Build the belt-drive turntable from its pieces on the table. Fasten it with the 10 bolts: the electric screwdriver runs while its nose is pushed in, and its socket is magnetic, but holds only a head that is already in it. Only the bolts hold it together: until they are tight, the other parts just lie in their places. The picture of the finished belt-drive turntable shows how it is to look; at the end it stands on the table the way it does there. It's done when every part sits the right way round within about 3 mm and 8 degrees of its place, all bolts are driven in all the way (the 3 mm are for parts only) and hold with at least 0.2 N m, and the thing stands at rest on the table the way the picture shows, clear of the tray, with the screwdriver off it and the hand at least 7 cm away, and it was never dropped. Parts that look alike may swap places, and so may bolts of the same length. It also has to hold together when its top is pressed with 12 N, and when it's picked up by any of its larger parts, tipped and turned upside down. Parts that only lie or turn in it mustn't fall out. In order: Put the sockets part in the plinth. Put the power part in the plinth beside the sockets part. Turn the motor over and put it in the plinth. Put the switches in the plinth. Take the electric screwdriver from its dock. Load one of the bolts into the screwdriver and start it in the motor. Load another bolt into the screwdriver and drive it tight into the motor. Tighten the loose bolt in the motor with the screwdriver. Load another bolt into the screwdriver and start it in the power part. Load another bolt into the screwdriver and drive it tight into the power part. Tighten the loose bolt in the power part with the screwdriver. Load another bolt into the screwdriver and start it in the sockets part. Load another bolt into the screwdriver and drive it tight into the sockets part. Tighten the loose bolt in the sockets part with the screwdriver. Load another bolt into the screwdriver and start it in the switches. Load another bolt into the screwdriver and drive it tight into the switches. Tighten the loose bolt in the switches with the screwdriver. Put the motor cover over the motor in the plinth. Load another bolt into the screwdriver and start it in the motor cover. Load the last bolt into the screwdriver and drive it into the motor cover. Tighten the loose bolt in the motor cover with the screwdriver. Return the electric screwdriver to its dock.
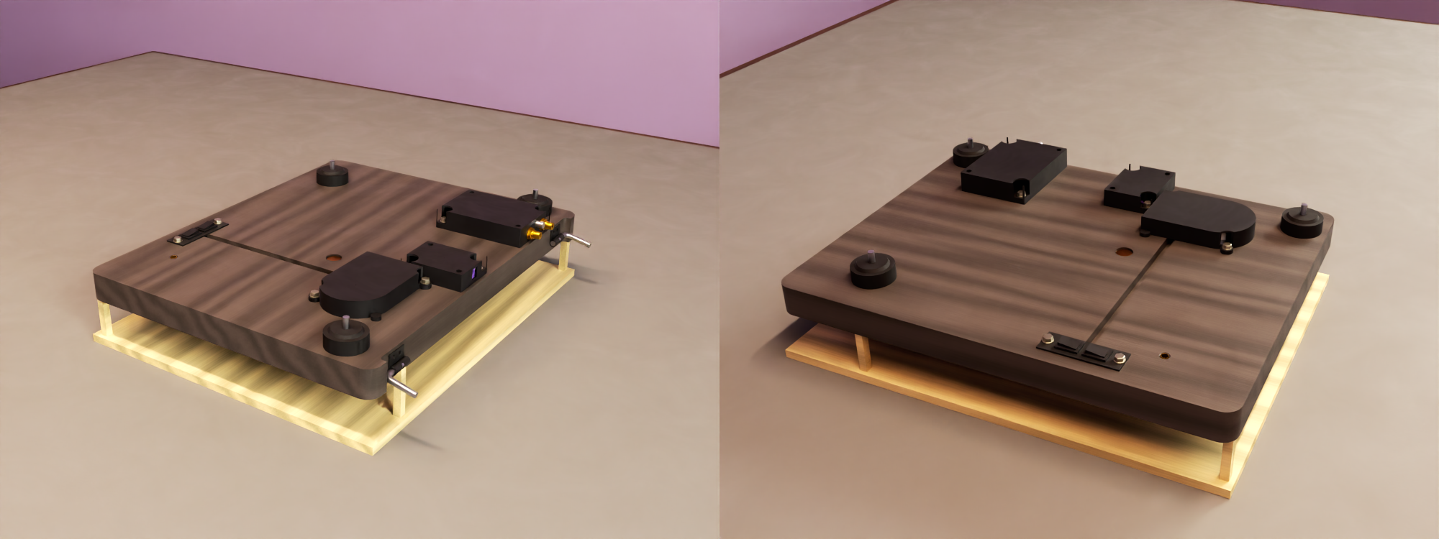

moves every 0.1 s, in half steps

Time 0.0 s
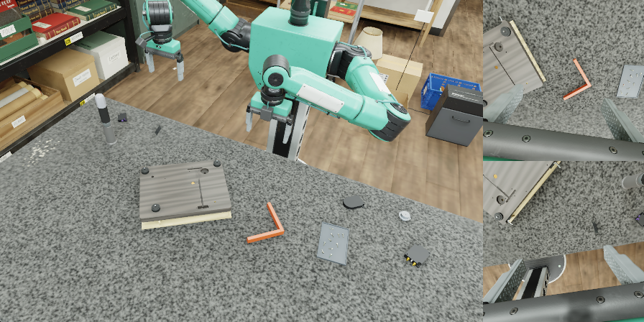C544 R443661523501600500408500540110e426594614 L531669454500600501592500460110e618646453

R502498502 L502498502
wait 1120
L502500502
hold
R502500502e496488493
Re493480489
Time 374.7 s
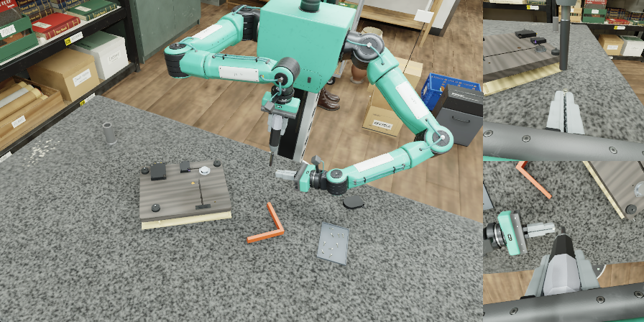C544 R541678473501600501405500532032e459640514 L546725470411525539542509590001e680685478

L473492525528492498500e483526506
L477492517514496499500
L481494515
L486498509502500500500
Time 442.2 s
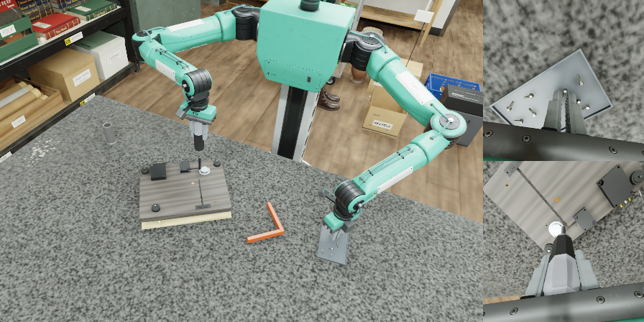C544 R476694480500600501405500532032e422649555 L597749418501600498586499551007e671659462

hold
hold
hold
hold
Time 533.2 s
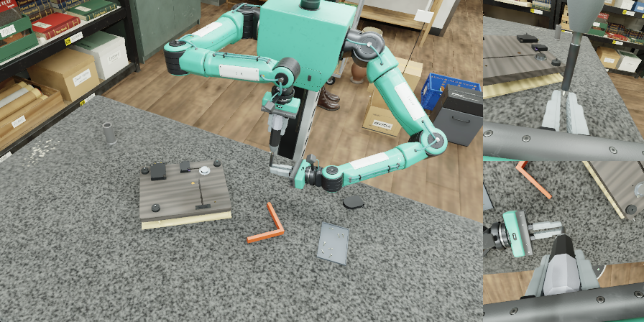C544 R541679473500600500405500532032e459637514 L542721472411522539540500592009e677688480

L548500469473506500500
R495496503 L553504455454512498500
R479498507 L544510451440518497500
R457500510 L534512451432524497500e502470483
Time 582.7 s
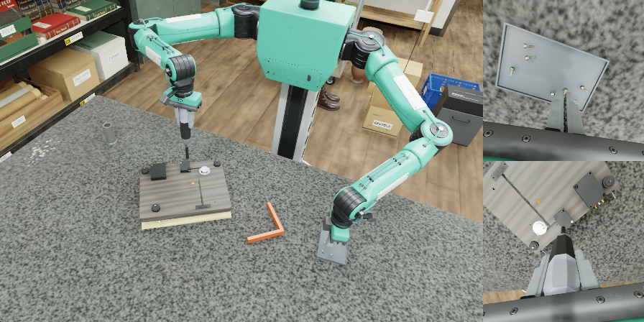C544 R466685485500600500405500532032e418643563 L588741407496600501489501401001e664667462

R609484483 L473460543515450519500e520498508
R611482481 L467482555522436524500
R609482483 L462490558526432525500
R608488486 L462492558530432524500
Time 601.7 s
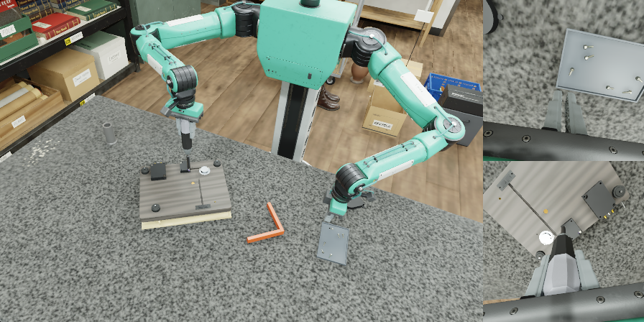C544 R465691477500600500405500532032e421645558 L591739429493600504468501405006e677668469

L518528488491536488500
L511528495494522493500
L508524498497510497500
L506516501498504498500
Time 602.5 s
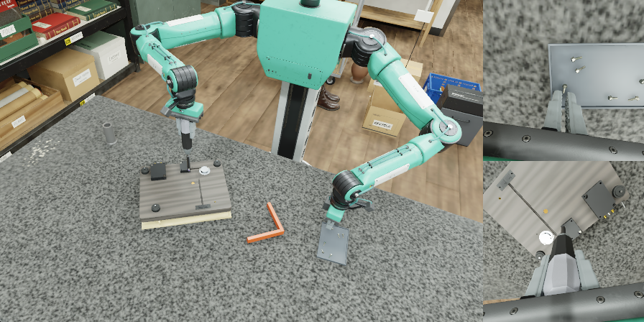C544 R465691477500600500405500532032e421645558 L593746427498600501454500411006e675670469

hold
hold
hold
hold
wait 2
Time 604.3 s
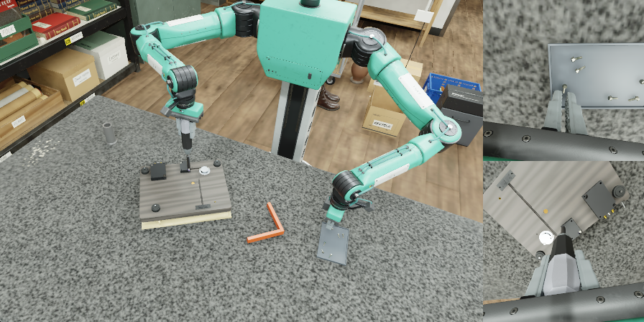C544 R465691477500600500405500532032e421645558 L593746427498600501454500411006e675670469

hold
hold
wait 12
L500500502500498500500
L500502502500496500500
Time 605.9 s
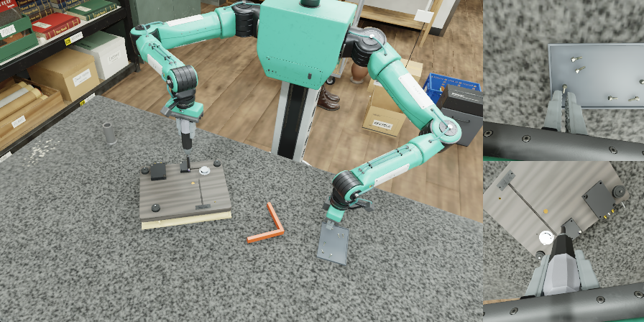C544 R465691477500600500405500532032e421645558 L593746427498600501454500411006e675670469

L502504502500494500500
L502504502
L502506502
L500506502
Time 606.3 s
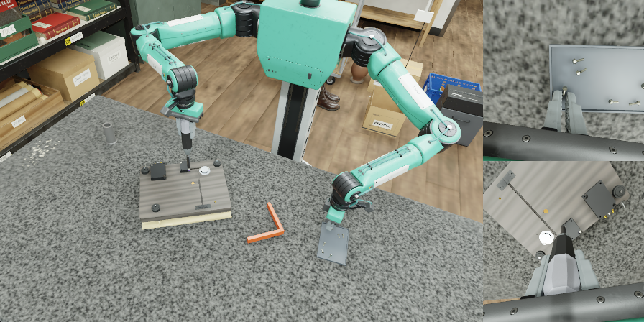C544 R465691477500600500405500532032e421645558 L593748427498600501457500410006e675670469

L500506502
L500506500
hold
L500498502
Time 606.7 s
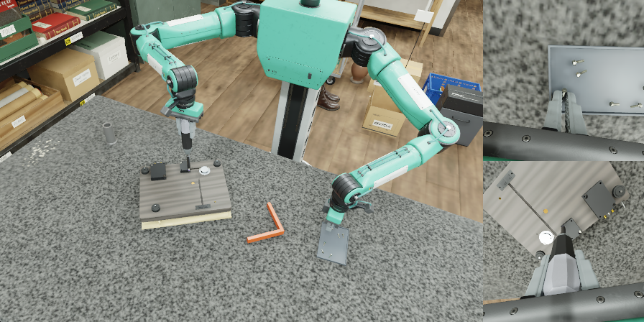C544 R465691477500600500405500532032e421645558 L593749427498600501457500410006e674671469

hold
hold
hold
hold
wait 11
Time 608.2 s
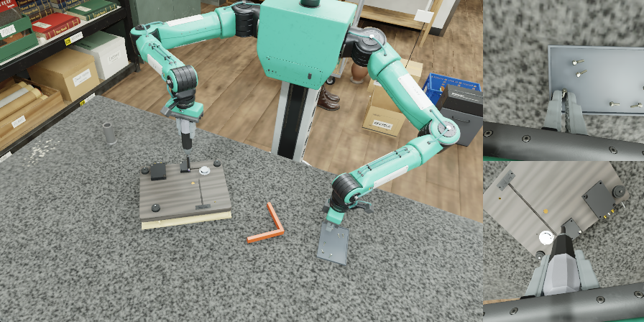C544 R465691477500600500405500532032e421645558 L593749427498600501457500410006e675671469

hold
hold
hold
hold
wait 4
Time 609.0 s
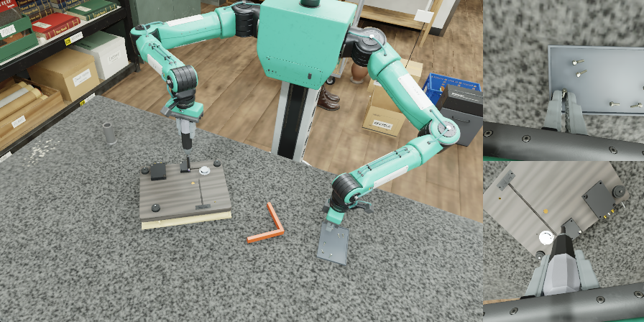C544 R465691477500600500405500532032e421645558 L593749427498600501457500410006e675671469

hold
hold
hold
hold
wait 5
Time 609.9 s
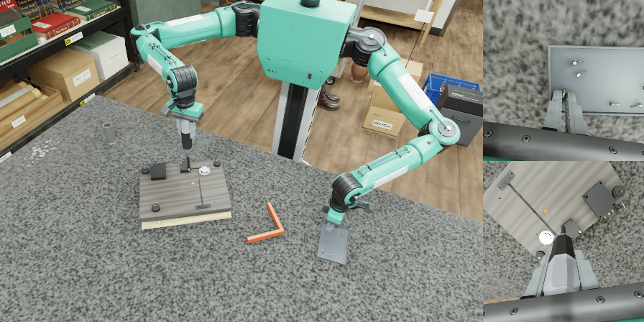C544 R465691477500600500405500532032e421645558 L593749427498600501457500410006e675671469

hold
hold
hold
hold
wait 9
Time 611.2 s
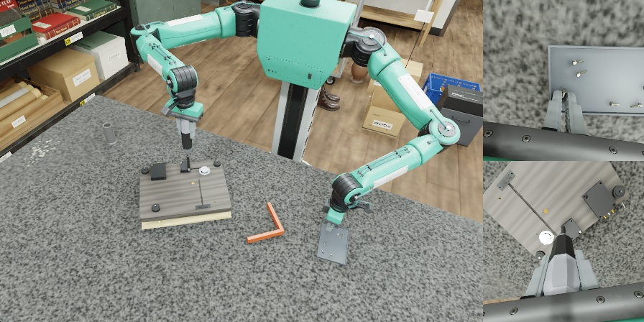C544 R465691477500600500405500532032e421645558 L593749427498600501457500410006e675671469

hold
hold
hold
hold
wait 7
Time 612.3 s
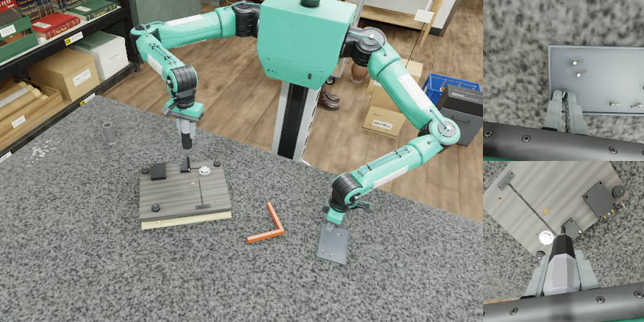C544 R465691477500600500405500532032e421645558 L593749427498600501457500410006e675671469

hold
hold
hold
hold
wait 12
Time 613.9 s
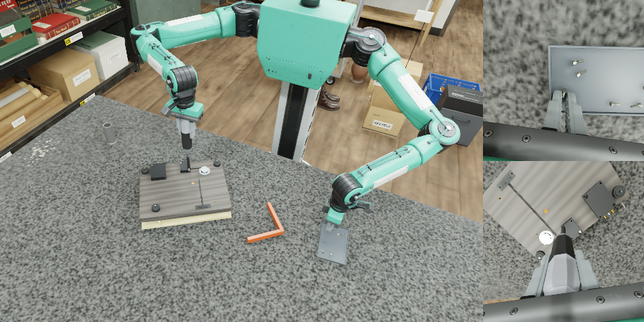C544 R465691477500600500405500532032e421645558 L593749427498600501457500410006e675671469

hold
hold
hold
hold
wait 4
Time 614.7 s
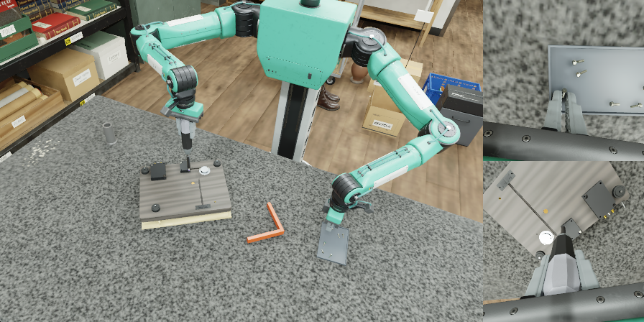C544 R465691477500600500405500532032e421645558 L593749427498600501457500410006e675671469

hold
hold
hold
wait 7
R500498502
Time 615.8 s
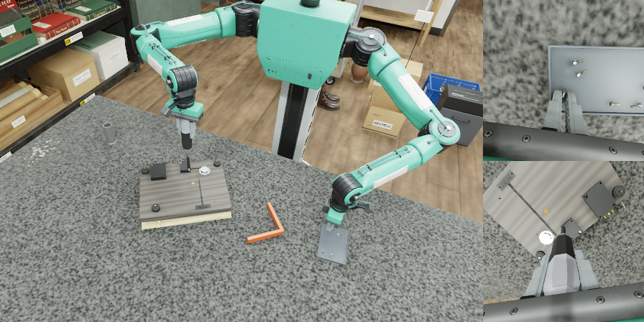C544 R465691477500600500405500532032e421645558 L593749427498600501457500410006e675671469

R502500502
R503500503
R501498504
R499498504
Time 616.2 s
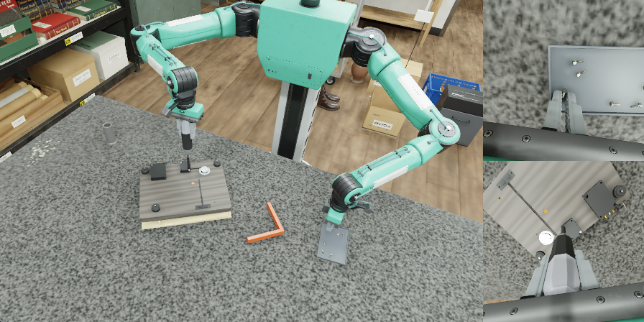C544 R465692477500600500405500532032e421645558 L593749427498600501457500410006e675671469

R500498502
hold
hold
R502496502
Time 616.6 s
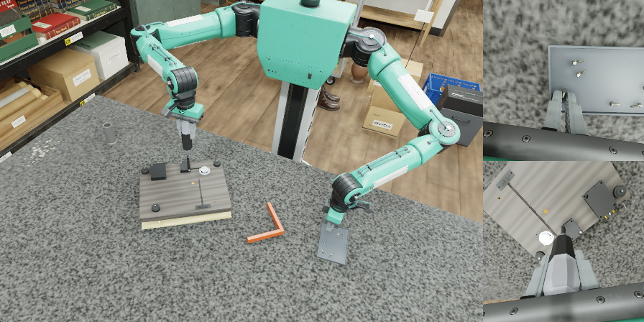C544 R465692477500600500405500532032e421646558 L593749427498600501457500410006e675671469

R503496503
R501496504
R498496502
R500498502
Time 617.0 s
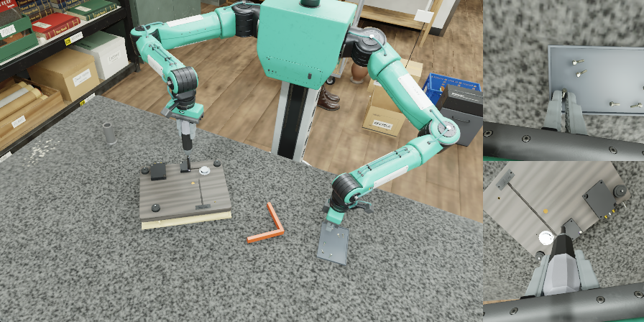C544 R465692477500600500405500532032e421646558 L593749427498600501457500410006e675671469

hold
R503498503
hold
R500498502
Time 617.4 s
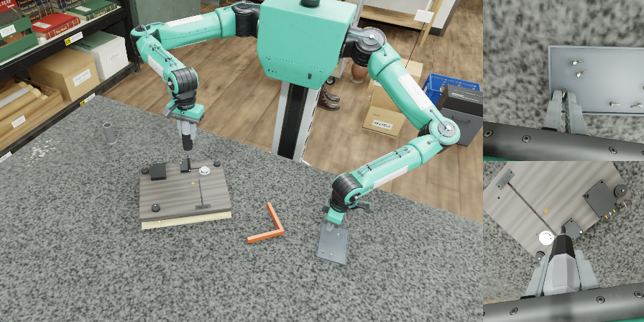C544 R466692478500600500405500532032e421646558 L593749427498600501457500410006e675671469

R500498502
hold
hold
hold
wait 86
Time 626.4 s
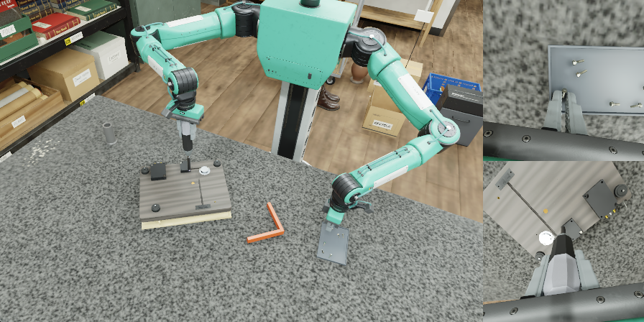C544 R466693477500600500405500532032e421646558 L593749427498600501457500410006e675671469

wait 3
R500498502
R500502502
R500504502
R500504502
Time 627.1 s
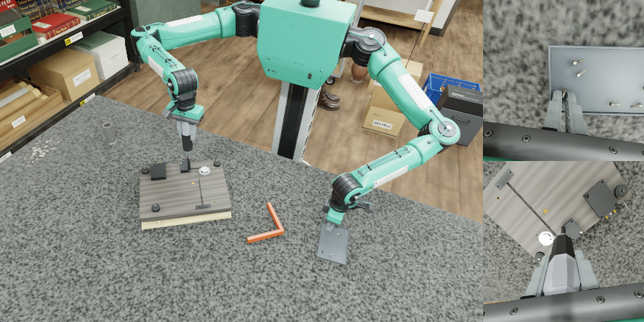C544 R466693477500600500405500532032e421646558 L594749427498600501457500410006e675671469

R500506502
R500506502
hold
hold
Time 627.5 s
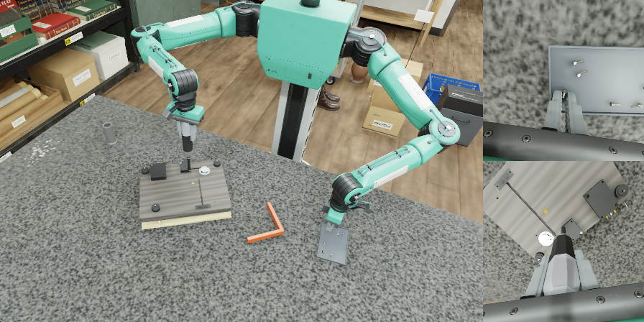C544 R466694477500600500405500532032e421647558 L594749427498600501457500410006e674671469

hold
R500504502
hold
hold
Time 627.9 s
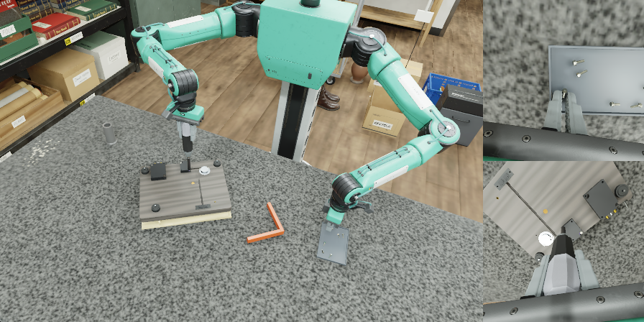C544 R466694477500600500405500532032e421647558 L594749427498600501457500410006e674671469

hold
R498504502
R500500502
R500496502
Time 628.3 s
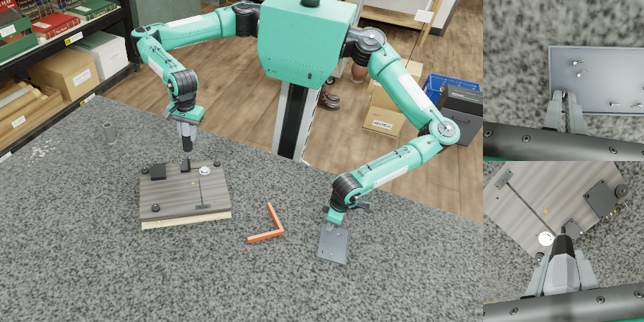C544 R466694477500600501405500532032e421647558 L594749427498600501457500410006e674671469

R502492502
hold
R500494502
hold
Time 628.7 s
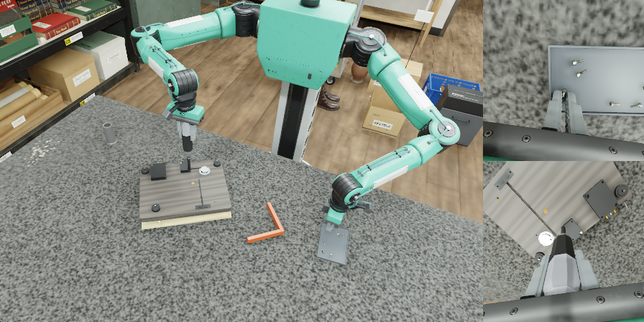C544 R466694477500600501405500532032e421647558 L593749427498600501457500410006e675671469

hold
hold
hold
hold
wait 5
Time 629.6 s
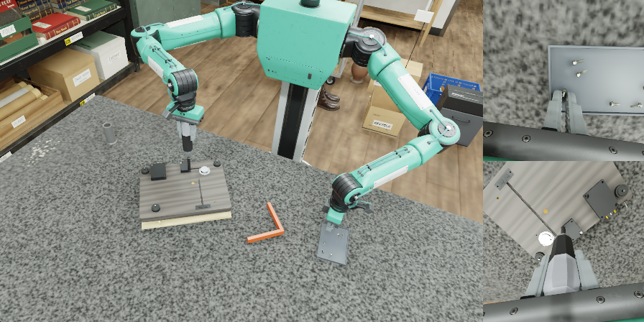C544 R466694477500600501405500532032e421647558 L593749427498600501457500410006e675671469

hold
hold
hold
hold
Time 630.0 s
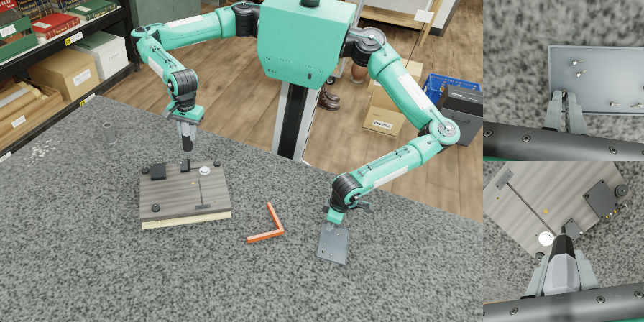C544 R466693477500600501405500532032e421647558 L593749427498600501457500410006e675671469

hold
hold
hold
hold
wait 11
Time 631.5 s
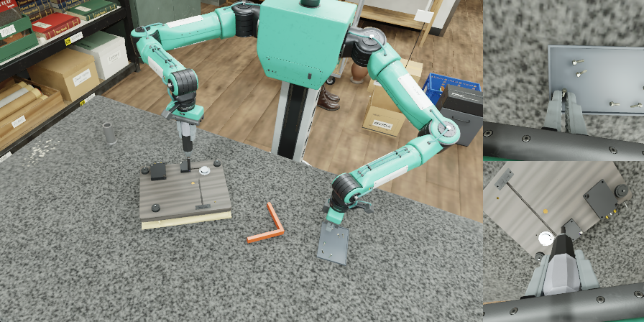C544 R466693477500600501405500532032e421647558 L593749427498600501457500410006e675671469

hold
hold
hold
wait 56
R500496502
